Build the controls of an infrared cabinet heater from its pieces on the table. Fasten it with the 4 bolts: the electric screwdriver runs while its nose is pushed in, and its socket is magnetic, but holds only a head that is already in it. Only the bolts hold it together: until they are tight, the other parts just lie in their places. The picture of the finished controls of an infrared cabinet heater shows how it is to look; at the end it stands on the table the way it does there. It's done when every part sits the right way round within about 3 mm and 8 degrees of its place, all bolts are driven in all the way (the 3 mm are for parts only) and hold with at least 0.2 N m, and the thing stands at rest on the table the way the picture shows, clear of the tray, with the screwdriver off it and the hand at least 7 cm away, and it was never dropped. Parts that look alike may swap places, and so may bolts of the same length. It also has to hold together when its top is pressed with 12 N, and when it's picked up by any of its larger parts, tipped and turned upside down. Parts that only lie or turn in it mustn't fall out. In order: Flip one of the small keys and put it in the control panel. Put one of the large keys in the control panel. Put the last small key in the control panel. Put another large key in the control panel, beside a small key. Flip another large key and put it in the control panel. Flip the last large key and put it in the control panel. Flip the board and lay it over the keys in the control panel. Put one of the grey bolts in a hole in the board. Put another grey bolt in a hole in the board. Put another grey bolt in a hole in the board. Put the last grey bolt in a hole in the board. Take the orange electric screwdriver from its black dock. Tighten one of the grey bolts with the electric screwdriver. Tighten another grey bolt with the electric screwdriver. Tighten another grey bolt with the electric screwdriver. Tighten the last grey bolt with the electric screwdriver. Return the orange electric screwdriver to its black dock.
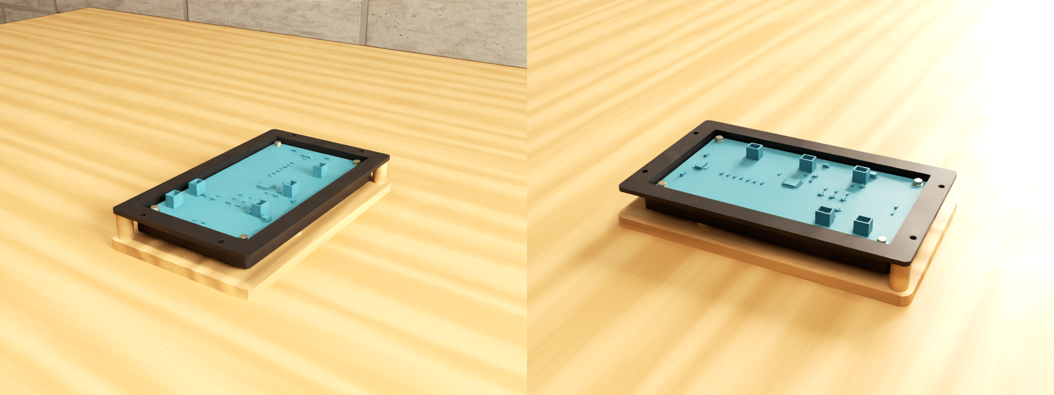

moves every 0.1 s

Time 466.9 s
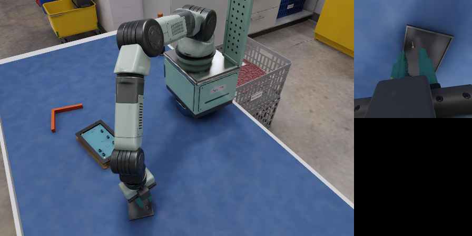C544 R473706369510599507420512442018e475593425

R500506500500502500494
R500506500500502500500
R500506501
R500506501500501500500
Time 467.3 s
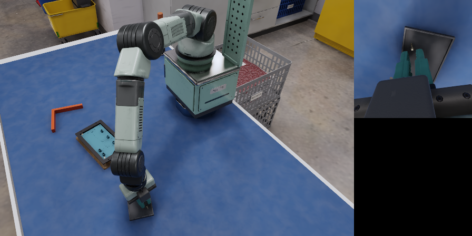C544 R473709369510599507418512444012e475595425

R500506500500501500500
R500505500
R500505500
hold
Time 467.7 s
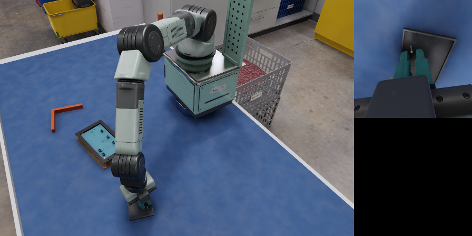C544 R473711369510599507418512445012e475597424

hold
R500500500500500500495
hold
R500500500500500500495
hold
